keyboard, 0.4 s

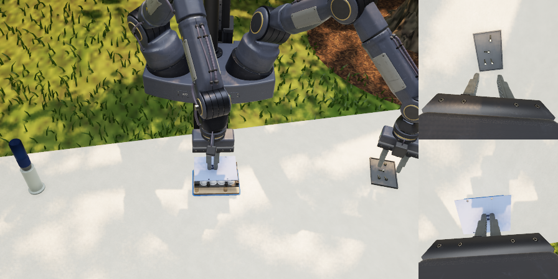R 13 816 742, 0 100 0, -100 0 -2, 7. L 534 835 760, 1 100 0, 90 0 -44, 40. Base. Camera 920, 0 69 72, 100 0 0

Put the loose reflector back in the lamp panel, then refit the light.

R> f3 w10 x7
